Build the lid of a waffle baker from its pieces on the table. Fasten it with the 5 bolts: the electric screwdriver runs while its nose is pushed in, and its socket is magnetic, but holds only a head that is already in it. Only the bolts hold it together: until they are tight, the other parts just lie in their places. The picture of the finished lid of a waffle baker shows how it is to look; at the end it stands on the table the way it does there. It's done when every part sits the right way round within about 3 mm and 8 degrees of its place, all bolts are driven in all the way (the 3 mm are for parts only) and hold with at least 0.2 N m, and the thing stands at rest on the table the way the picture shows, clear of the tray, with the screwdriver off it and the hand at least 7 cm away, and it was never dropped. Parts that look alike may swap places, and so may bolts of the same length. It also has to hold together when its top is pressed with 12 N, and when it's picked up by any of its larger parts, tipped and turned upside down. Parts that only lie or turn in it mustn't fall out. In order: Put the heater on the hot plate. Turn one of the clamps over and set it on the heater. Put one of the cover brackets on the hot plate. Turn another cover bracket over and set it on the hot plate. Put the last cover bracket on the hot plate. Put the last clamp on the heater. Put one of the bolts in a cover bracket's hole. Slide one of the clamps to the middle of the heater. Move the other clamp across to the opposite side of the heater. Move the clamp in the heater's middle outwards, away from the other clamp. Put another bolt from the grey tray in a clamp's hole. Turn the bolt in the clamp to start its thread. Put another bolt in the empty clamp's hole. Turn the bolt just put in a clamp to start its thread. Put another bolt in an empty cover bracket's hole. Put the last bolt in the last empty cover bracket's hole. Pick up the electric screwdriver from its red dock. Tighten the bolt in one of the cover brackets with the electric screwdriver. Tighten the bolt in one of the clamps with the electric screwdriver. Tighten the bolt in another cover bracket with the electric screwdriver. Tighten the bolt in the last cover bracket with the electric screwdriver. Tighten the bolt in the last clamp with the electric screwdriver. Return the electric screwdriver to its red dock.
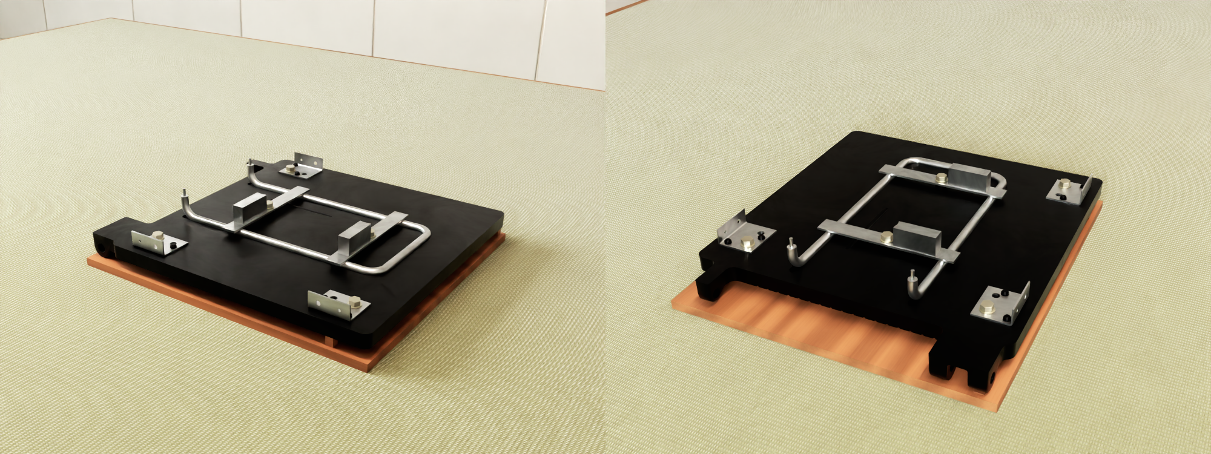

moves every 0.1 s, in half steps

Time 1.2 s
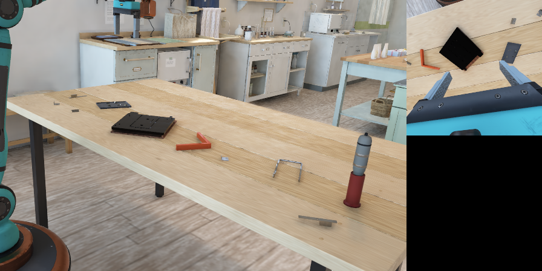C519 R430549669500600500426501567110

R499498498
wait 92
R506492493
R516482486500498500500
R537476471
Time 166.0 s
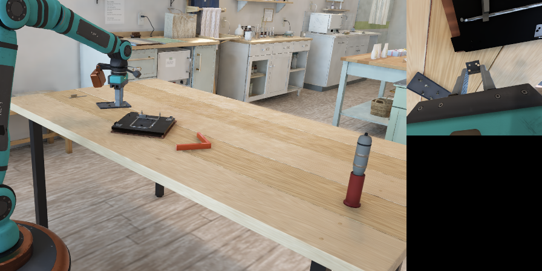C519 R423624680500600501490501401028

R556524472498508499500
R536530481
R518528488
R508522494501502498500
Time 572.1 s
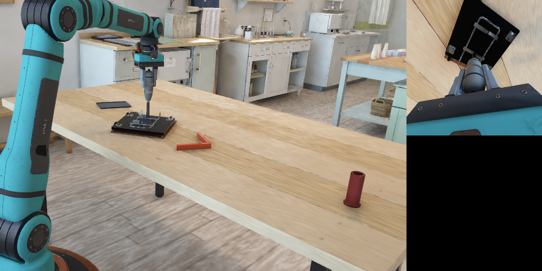C519 R454598666500600500416500445037

hold
hold
hold
hold
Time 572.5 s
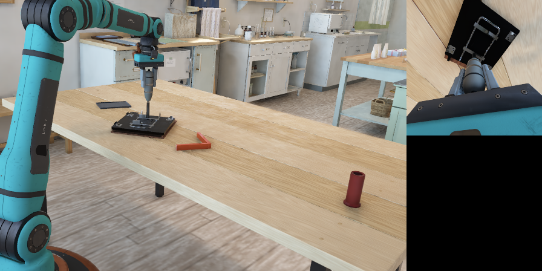C519 R454598666500600500416500445037

hold
hold
hold
hold
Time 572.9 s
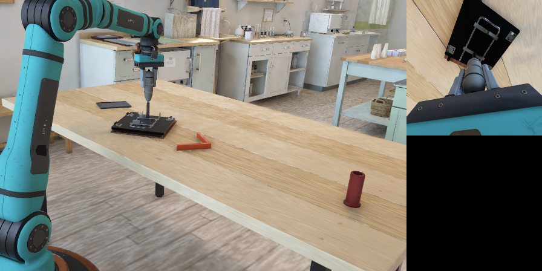C519 R454598666500600500416500445037

hold
hold
hold
hold
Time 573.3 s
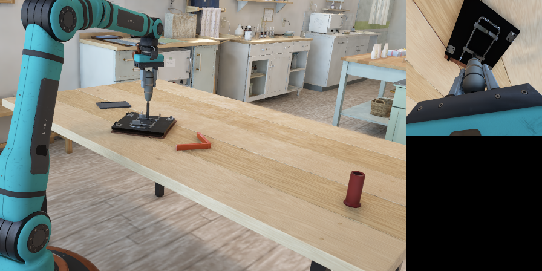C519 R454599666500600500417500444037

hold
hold
hold
hold
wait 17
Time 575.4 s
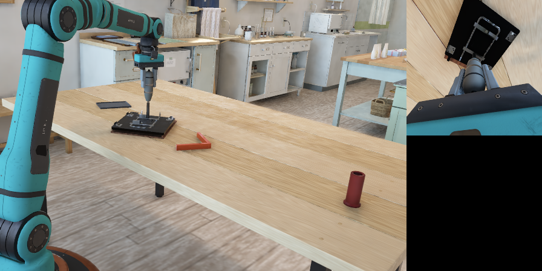C519 R454599666500600500416500445037

hold
hold
R500502500
R500494500
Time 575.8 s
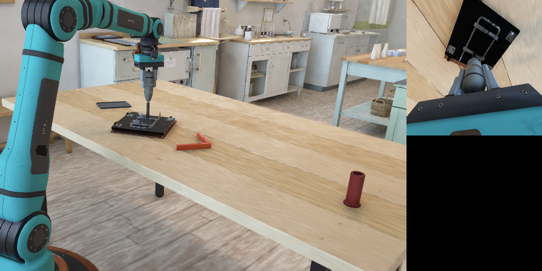C519 R454599666500600500416500445037

R498484499
R498478499
R496470499
R496458499
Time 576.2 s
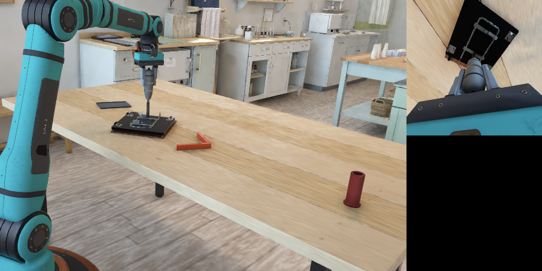C519 R453596666501600499416500445037

R483462510
R463476527
R451492540
R449500542
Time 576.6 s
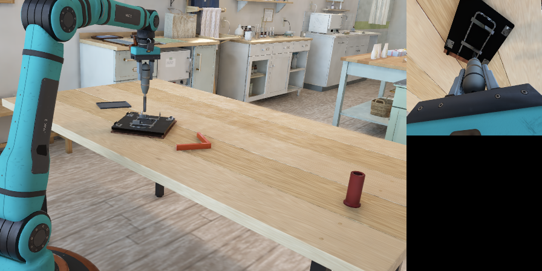C519 R448592670500600500416500445037

R458504532
R471506523
R484504512
hold
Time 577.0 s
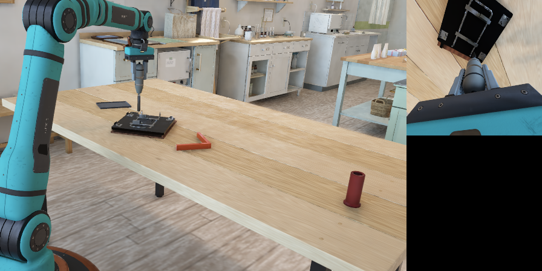C519 R442594675500600500416500445037

hold
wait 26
R499496498
R489496501
R477498506
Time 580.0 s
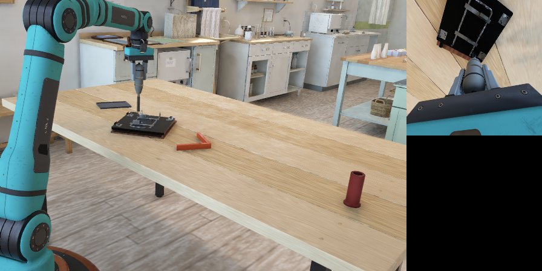C519 R442594676500600500416500445037

R467498507
R462498508
R469502506
R481506503
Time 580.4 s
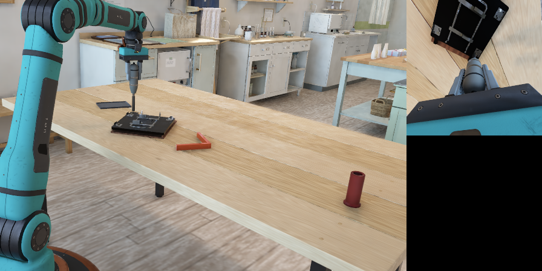C519 R437594677500600500416500445037

R492510500
R496508499
R499506498
R499504498
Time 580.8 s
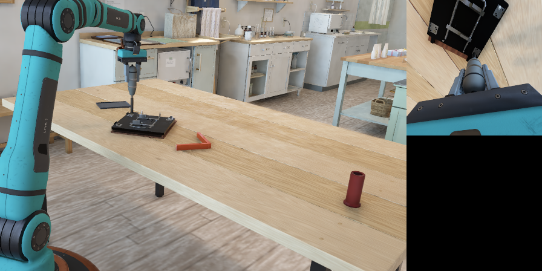C519 R435597678500600500416500445037

R501506498
R501510498
R501510498
R501510498
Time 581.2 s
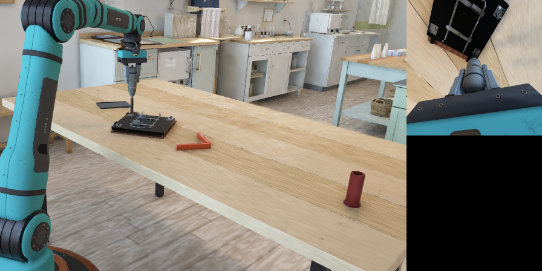C519 R435598678500600500416500445037

R501510498
R501508496
hold
R501506496
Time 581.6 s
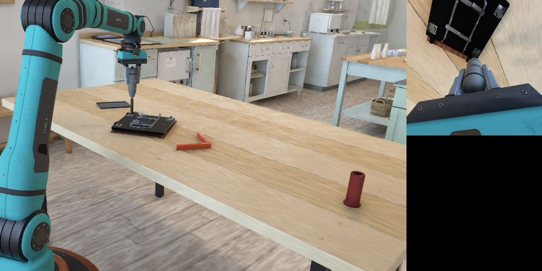C519 R435599678500600500416500445037

R501508498
R501510498
hold
R501512498
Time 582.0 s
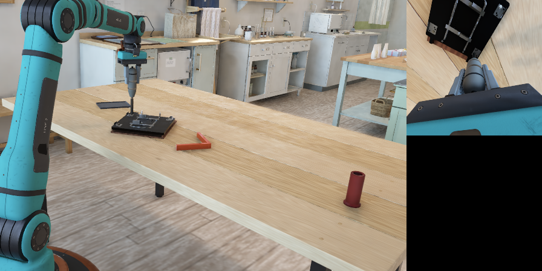C519 R435599678500600500416500445037

hold
R501512498
R501514498
hold
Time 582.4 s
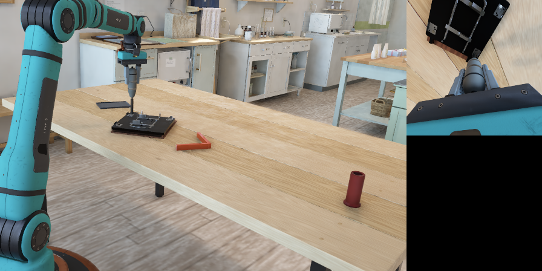C519 R435599678500600500416500445037

R501514498
hold
hold
hold
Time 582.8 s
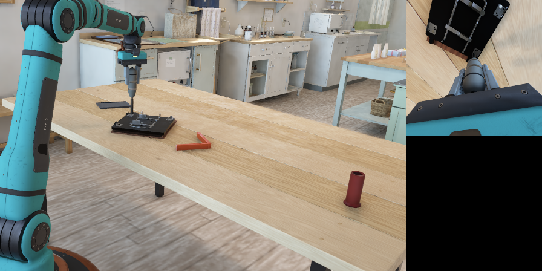C519 R435599678500600500416500445037

hold
hold
hold
hold
